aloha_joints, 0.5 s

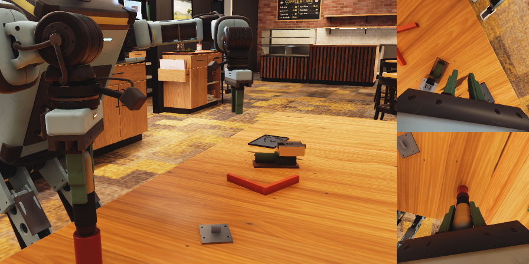R joints 103 61 -70 86 82 -97 -6, 543 -434 158, 1 0 -100, 49 -87 1, 32. L joints 127 53 -103 109 -86 83 -83, 486 268 153, 0 -1 -100, -67 74 -1, 25. Torso joints 397. Base. Camera 938 -818 369, -46 85 -24, 88 47 -1
[2.218, 0.933, -1.806, 1.907, -1.507, 1.443, -1.443, 0.22, 1.806, 1.060, -1.225, 1.498, 1.440, -1.687, -0.106, 0.29, 0.397, 0.000, 0.000, 0.000]

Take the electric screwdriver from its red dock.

[2.218, 0.934, -1.806, 1.908, -1.507, 1.444, -1.443, 0.22, 1.827, 1.054, -1.214, 1.493, 1.449, -1.717, -0.107, 0.00, 0.397, 0.000, 0.000, 0.000]
